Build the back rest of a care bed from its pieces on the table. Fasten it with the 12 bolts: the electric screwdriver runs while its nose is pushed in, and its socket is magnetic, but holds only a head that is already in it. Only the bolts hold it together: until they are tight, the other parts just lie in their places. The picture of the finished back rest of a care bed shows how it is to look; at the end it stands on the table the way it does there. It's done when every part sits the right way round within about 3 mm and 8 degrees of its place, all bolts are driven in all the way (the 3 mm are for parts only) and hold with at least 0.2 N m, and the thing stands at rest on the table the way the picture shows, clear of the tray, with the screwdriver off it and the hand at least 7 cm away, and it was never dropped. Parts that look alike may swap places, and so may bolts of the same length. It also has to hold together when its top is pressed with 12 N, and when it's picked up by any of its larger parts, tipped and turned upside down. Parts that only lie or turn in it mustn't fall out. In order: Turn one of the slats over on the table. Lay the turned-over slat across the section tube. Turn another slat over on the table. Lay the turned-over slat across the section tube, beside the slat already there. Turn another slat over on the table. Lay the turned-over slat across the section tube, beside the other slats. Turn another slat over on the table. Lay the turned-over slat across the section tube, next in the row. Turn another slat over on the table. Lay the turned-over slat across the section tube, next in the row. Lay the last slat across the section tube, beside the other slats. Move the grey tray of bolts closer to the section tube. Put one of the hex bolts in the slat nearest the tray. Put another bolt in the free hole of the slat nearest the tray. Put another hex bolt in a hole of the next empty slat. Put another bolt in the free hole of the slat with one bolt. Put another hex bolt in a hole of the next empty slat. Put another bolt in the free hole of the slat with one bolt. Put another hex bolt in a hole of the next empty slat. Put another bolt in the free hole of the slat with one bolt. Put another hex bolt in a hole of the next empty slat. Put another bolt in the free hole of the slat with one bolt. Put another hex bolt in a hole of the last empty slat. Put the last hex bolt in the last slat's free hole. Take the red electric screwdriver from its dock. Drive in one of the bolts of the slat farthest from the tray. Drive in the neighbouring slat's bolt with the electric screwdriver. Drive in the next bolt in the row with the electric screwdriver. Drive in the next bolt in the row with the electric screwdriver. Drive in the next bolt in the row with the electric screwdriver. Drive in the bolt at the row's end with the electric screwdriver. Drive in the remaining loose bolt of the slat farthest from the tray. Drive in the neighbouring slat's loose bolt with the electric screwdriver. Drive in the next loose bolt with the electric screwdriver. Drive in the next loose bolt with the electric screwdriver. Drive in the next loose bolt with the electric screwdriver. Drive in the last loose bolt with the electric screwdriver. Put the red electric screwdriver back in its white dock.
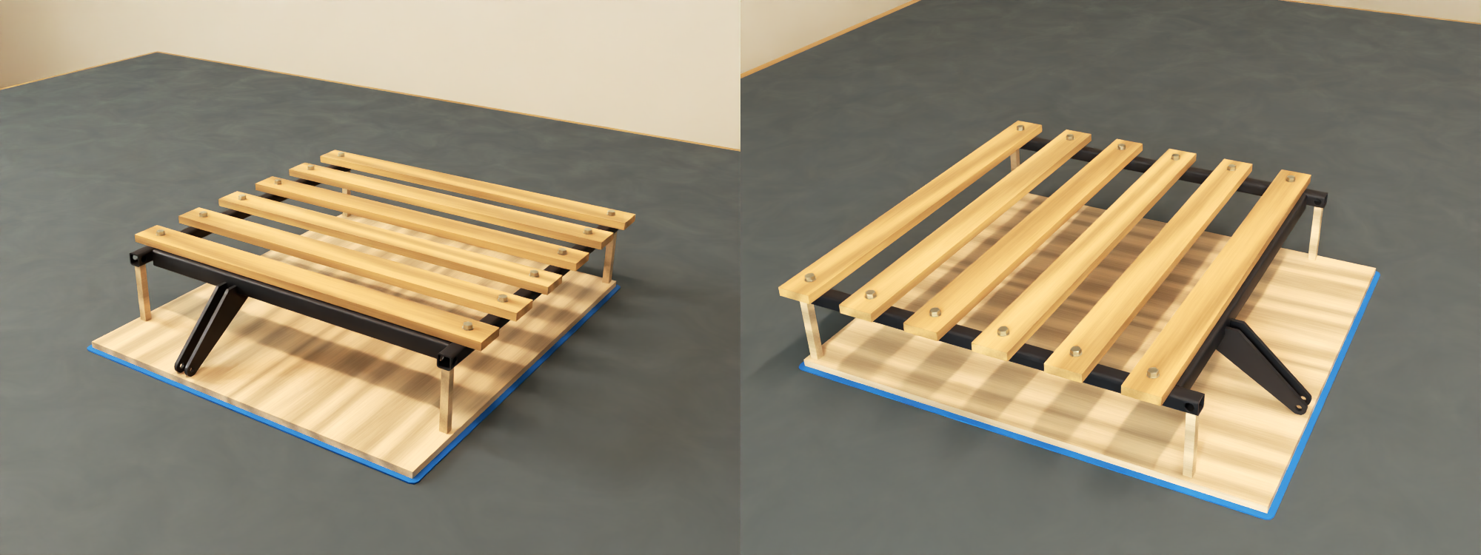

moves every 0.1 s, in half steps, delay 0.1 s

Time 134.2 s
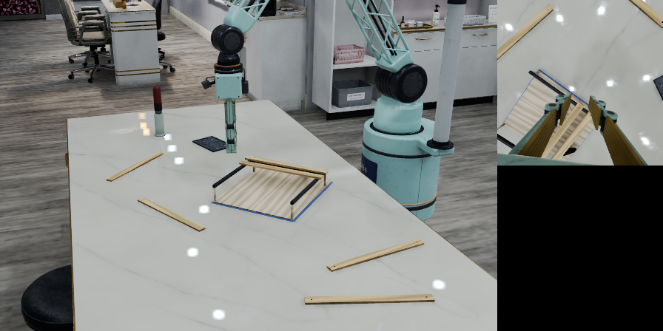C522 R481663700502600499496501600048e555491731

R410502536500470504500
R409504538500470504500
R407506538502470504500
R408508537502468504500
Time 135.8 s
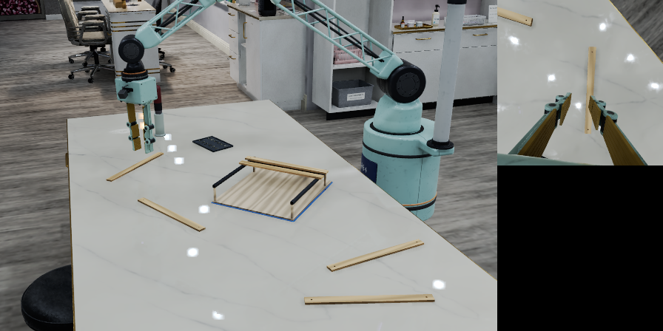C522 R401676731503600500416502555048e504534746

R470518507501490506500
R488508502
R497506499
hold
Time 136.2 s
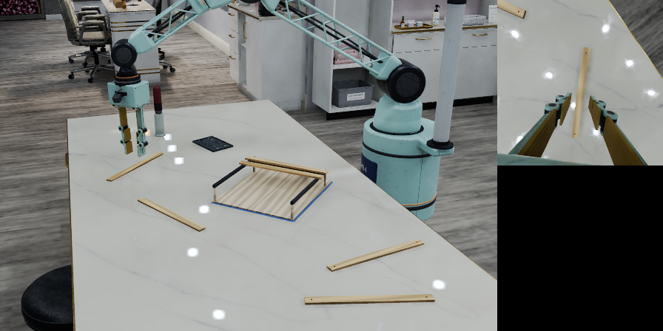C522 R396680733501600500413501549048e499541747

hold
hold
hold
hold
hold
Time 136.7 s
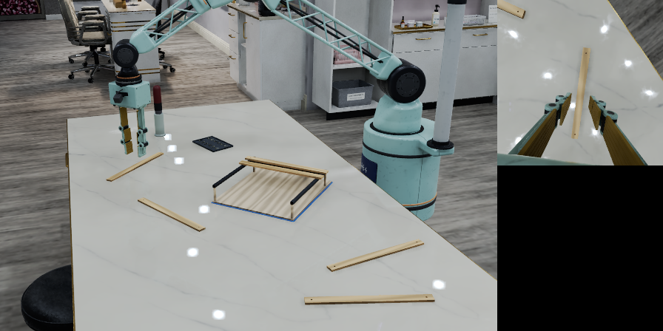C522 R396680732500600500413500549048e499540746

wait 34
R501498502498500501500
R507492512495500503500
R514486526489500506500
R524484548482498510500
R534484566475498513500
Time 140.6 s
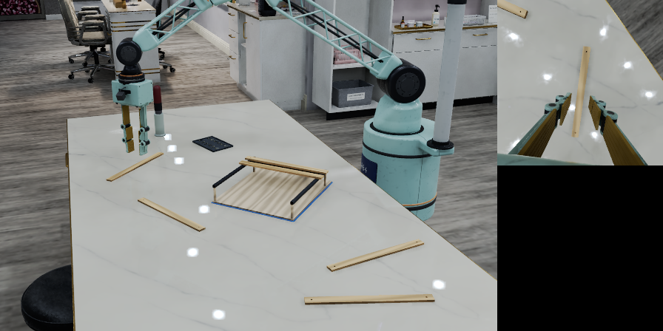C522 R397678735498600497413500549048e502536750

R539492579471500514500
R542504582469500515500
R541520578471500514500
R537526571473500513500
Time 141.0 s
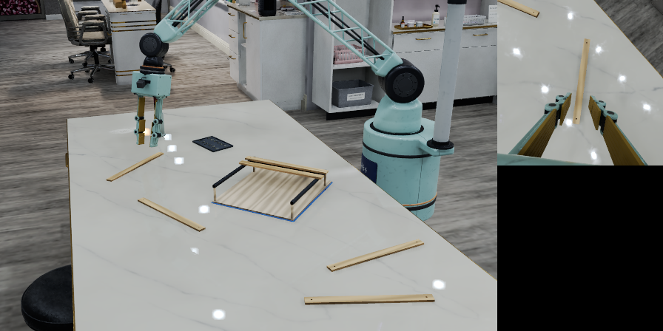C522 R406678751487597478412499548048e510524768

R524526553480500509500
R517516534487500505500
R508508514
hold
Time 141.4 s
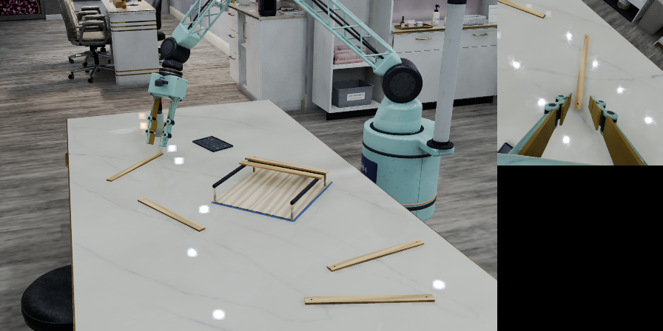C522 R412682762479591464412499548048e513523782

hold
hold
hold
hold
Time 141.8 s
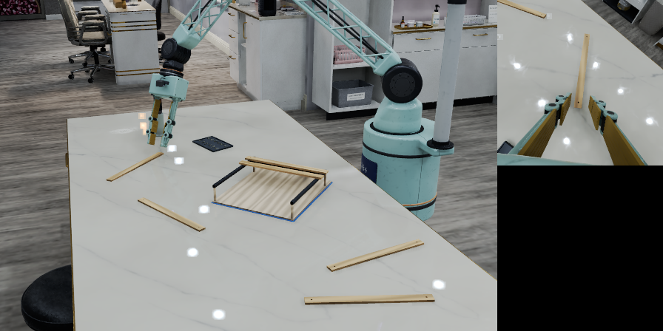C522 R412683763479591463412500548048e512523783

hold
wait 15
R500500500500500500488
R502506499
R503512496
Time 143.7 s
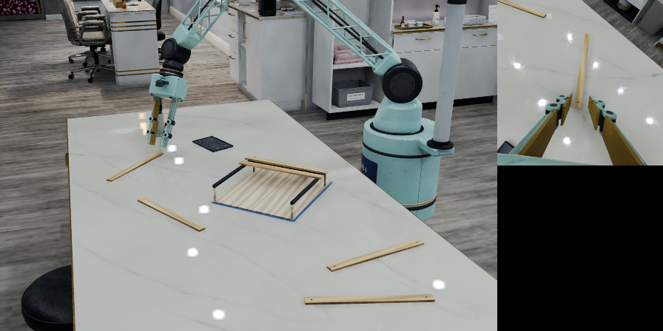C522 R412683763480591463412500548037e512523782

R502522495
R500528496
R501528497
R499522498
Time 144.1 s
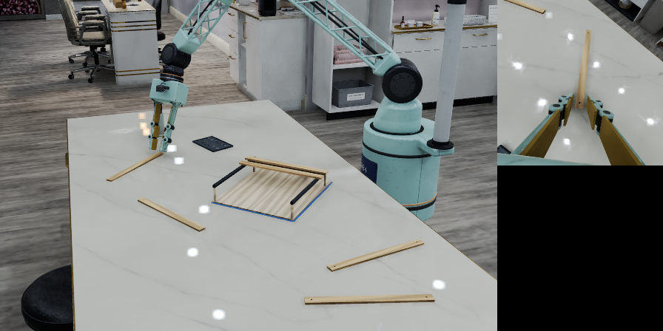C522 R412688762480591463412500548036e510525782

R499512498
R500506500
hold
R500502500
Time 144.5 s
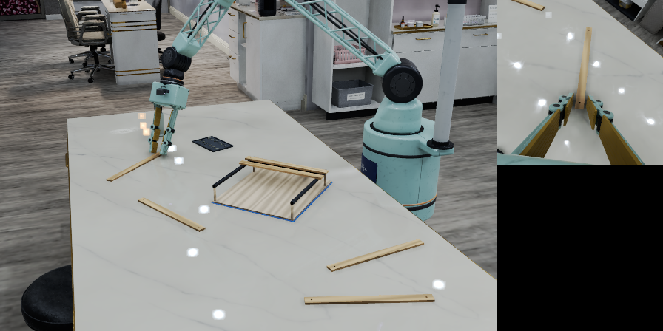C522 R412690762480591463412500548036e509527782

hold
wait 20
R500500500500500500479
hold
hold
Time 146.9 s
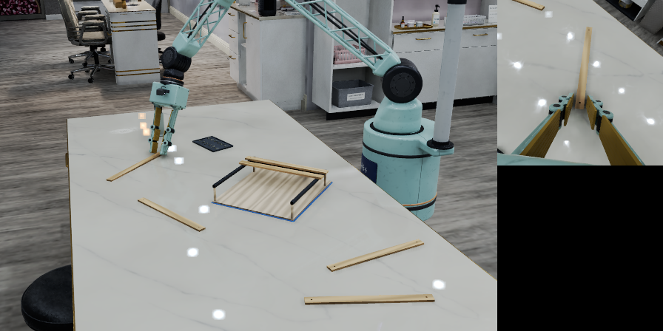C522 R412690762480591463412500548028e509527782

hold
hold
R500494500500500500492
R501486497502500499500
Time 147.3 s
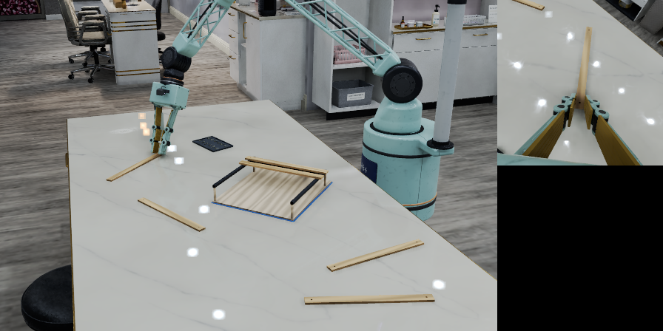C522 R412690762480591463412500548022e509527782

R498464496509498495500
R494442494516498491500
R492424490523496488500
R489418488528494485500
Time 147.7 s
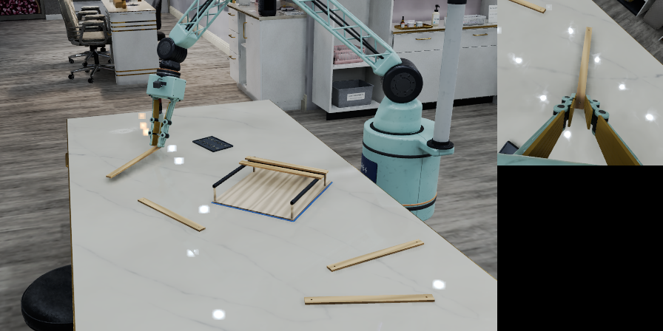C522 R412681761484594470412500547022e512523779

R484414488532490483500
R479414491534488483500
R477418492535486485500
R481422490535486485500
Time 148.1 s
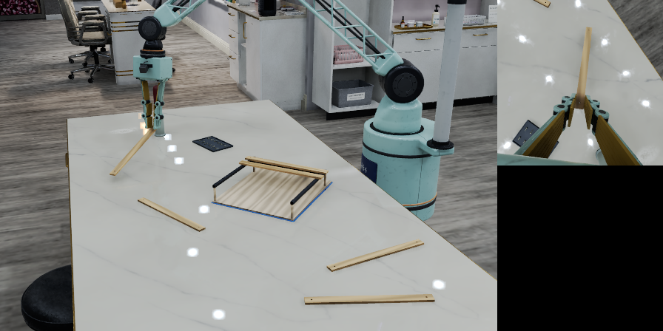C522 R408662759496600491408500540022e514519768

R480428488536486487500
R477430487537486489500
R479434486537486489500
R480442484535486490500
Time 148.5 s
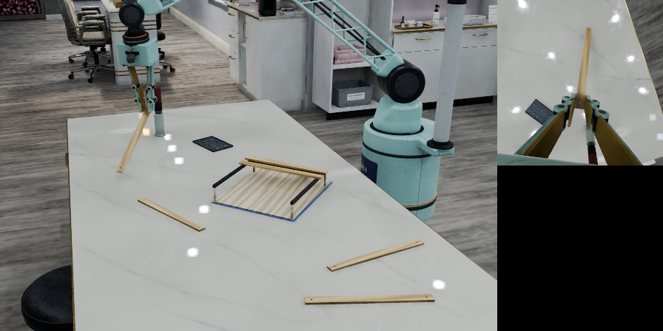C522 R404645757505599516405500530022e511523755

R480450481536486491500
R482452480539486492500
R486456478539486492500
R488456479539484492500
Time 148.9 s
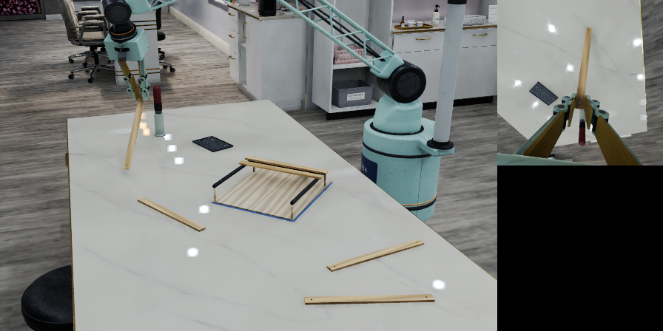C522 R400634753508591540402500520022e507531742

R488460479538484495500
R488466477539486497500
R488472477539486497500
R488474479540486498500
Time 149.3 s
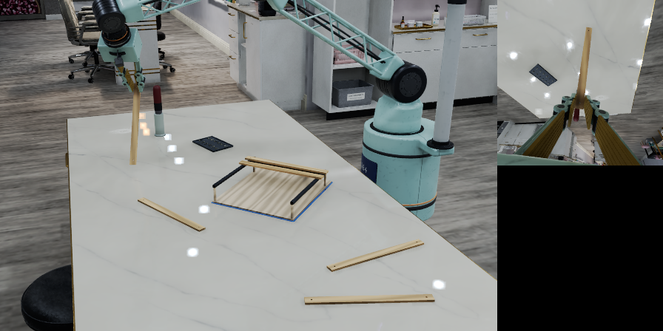C522 R397626748506578563400500509022e505538729

R492480477540484498500
R492488477540484498500
R494494476539484501500
R495498475538486502500
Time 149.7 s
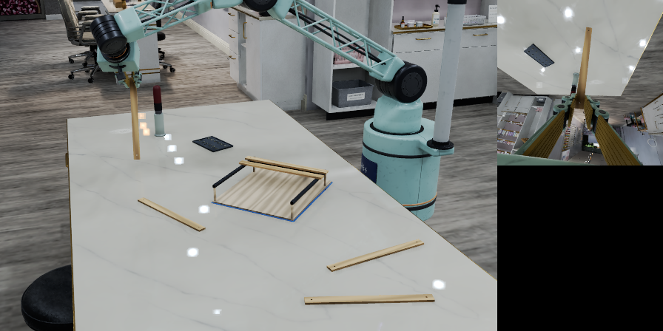C522 R395622744498558582400500498022e504544717

R498506476538486502500
R498512476537484505500
R499522478537486505500
R501532477537488505500
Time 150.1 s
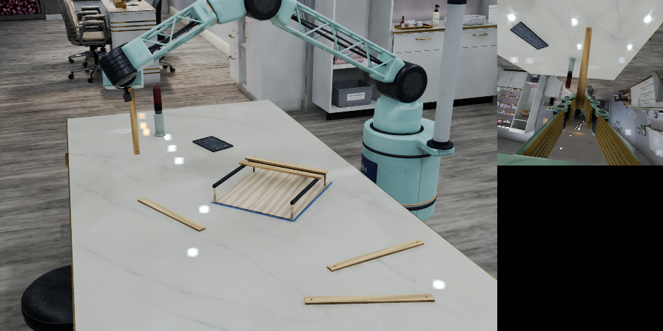C522 R395623739487533593401499487022e505549707

R502540478537492505500
R504546475535494506500
R505546472525498504500
R505538468
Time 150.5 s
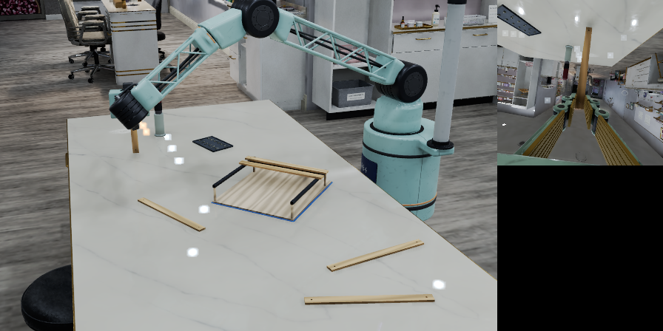C522 R396632734481509598402500480022e503561698

R507530462492500498500
R507526459474500494500
R507526459462500493500
R507528459459500493500
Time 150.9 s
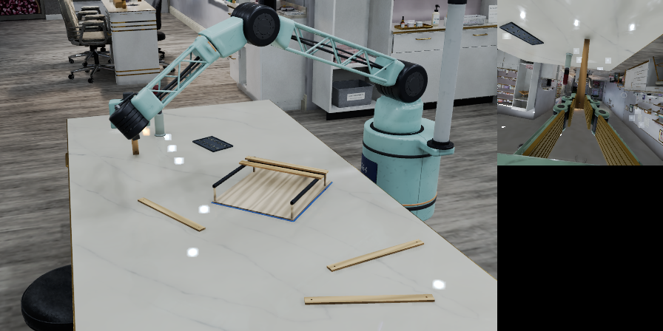C522 R397637724481517597402500481022e503567693

R508530461461498492500
R509532466461498492500
R509528463459500493500
R508528464457500492500
